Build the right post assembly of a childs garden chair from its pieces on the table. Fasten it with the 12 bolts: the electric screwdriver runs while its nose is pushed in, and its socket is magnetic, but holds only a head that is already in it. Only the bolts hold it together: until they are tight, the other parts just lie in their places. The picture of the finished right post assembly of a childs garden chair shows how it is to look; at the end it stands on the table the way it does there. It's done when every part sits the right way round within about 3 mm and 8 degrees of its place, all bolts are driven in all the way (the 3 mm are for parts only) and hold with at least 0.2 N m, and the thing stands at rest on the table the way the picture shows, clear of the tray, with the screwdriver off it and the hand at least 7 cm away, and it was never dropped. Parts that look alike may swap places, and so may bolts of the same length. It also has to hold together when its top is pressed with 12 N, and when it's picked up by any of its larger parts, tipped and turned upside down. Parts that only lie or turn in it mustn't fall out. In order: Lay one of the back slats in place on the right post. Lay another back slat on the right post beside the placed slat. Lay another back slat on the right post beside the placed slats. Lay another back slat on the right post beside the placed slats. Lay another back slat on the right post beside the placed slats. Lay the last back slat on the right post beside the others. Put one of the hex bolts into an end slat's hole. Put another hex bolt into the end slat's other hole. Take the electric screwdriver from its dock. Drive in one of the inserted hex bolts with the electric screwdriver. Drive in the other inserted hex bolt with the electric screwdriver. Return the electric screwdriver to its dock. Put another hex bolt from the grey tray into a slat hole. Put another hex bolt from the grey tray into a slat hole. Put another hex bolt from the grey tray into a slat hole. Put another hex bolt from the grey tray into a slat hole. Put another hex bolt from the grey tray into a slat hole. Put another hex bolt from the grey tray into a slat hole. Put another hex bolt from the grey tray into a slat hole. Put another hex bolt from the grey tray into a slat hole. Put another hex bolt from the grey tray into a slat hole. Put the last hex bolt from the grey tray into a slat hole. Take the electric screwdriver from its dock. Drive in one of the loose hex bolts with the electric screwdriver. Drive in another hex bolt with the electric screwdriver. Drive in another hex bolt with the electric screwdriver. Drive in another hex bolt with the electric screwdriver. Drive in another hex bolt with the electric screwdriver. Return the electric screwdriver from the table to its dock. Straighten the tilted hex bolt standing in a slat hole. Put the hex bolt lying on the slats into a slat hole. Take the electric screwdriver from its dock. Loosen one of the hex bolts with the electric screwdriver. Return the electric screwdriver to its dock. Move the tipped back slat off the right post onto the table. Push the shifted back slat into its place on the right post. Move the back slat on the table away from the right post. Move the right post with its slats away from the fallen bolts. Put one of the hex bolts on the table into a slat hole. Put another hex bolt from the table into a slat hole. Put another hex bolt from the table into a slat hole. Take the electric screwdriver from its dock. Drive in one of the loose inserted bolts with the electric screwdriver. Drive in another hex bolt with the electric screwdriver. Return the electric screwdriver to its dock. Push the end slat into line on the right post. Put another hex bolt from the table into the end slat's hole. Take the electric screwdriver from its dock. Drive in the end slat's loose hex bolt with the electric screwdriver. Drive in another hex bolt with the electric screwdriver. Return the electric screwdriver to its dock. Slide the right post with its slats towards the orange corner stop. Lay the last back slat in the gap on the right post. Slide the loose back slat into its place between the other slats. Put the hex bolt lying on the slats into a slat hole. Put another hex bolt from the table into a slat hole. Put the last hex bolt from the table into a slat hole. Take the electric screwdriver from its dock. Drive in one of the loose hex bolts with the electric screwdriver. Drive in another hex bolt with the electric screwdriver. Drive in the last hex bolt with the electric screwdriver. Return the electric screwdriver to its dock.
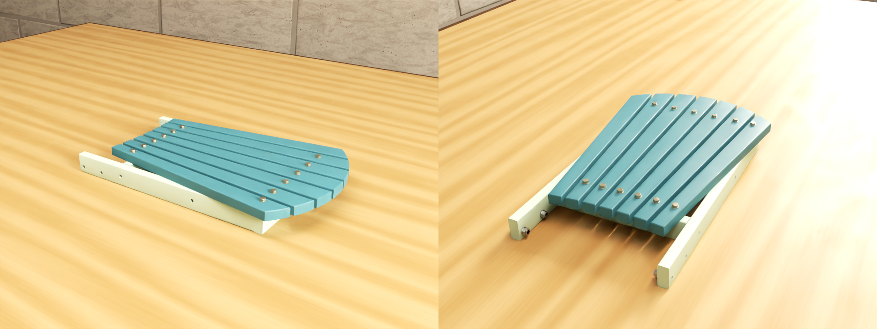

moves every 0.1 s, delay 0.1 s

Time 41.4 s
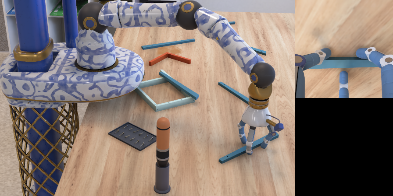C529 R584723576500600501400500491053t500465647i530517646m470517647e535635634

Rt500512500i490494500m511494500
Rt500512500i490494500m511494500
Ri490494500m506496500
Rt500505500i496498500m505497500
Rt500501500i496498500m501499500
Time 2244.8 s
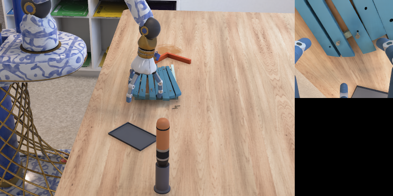C529 R494715648485599501548508413129t500427647i563536647m437536647e457592679

R500503500
R500503500
hold
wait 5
R499499500
R498500500
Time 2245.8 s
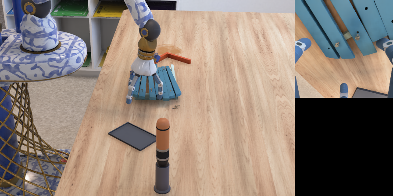C529 R494716648485599501548508413129t500427647i563536647m437536647e458593679

R496500500
R496500500
R496500500
R496500500
R496500501
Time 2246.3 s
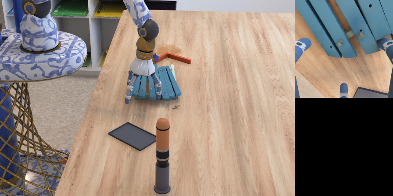C529 R492716648485599501548508413130t500427647i564537647m437536647e457592679

R496500501
R496500501i497498501
R496500500i496497501
hold
R498499500i495497501
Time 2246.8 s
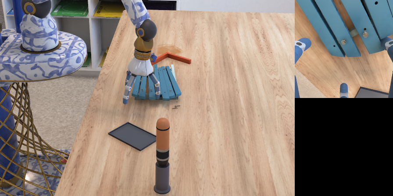C529 R490716649486599501548508413132t500427647i566538646m437536647e456592679

hold
Ri495497502
Ri495497502
Ri494497502
hold
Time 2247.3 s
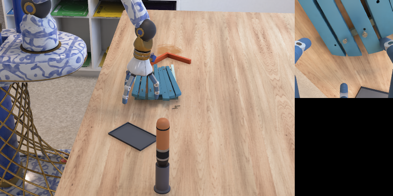C529 R490716649485599501548508413130t500427647i564537647m437536647e456591679

hold
hold
hold
hold
Ri495497501
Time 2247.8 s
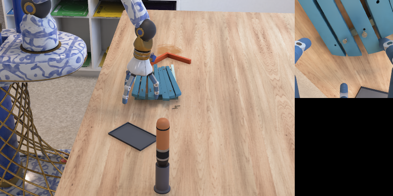C529 R490716649485599501548508413130t500427647i563537647m437536647e456591679

hold
hold
hold
hold
hold
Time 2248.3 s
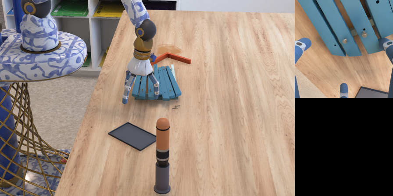C529 R490716649485599501548508413129t500427647i563536647m437536647e456591679

hold
hold
hold
hold
hold
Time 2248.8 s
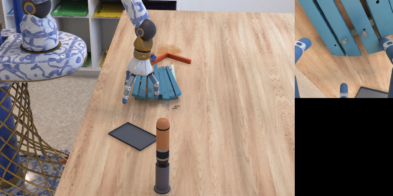C529 R490716649485599501548508413129t500427647i563536647m437536647e456591679

hold
hold
Ri496498501
hold
hold
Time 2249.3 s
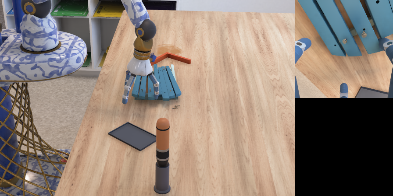C529 R490716649485599501548508413129t500427647i563536647m437536647e456591679

hold
hold
hold
hold
hold
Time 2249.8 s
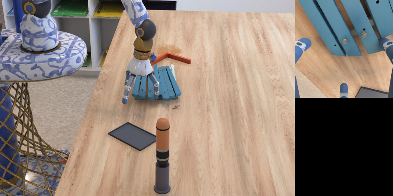C529 R490716649485599501548508413130t500427647i563536647m437536647e456591679

hold
R500500500i499499500
hold
hold
hold
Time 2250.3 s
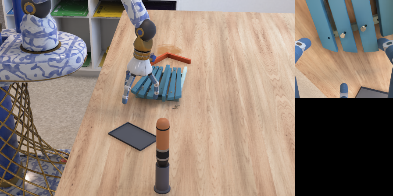C529 R490716649485599501548508413129t500427647i562536647m437536647e456591679

hold
Ri500500501
hold
hold
Ri500500499
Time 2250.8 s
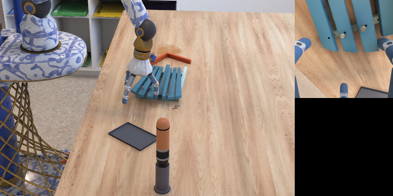C529 R490716649485599501548508413130t500427647i563536647m437536647e456592679

Ri500500499
hold
hold
hold
hold
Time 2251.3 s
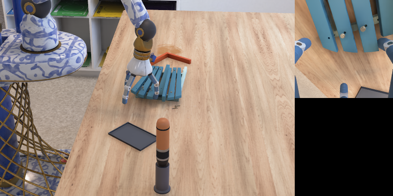C529 R490716649485599501548508413130t500427647i563536646m437536647e456592679

hold
hold
hold
hold
hold
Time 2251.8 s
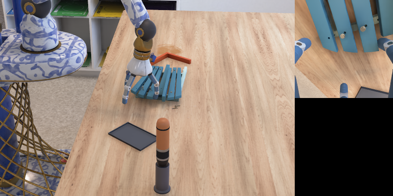C529 R490716649485599501548508413130t500427647i563536646m437536647e456592679

hold
hold
hold
hold
hold
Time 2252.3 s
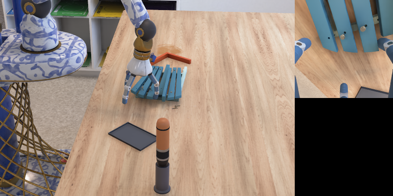C529 R490716649485599501548508413130t500427647i563536646m437536647e456592679

hold
hold
hold
hold
hold
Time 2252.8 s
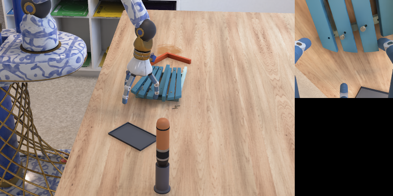C529 R490716649485599501548508413130t500427647i563536646m437536647e456592679

hold
hold
hold
hold
hold
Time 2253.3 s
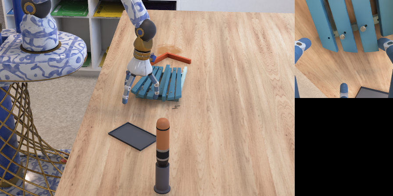C529 R490716649485599501548508413130t500427647i563536646m437536647e456592679

hold
hold
hold
hold
hold
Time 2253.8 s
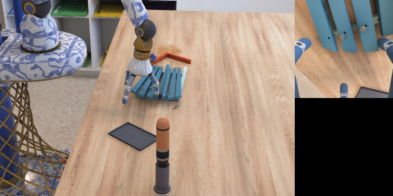C529 R490716649485599501548508413130t500427647i563536646m437536647e456592679

hold
hold
hold
hold
hold
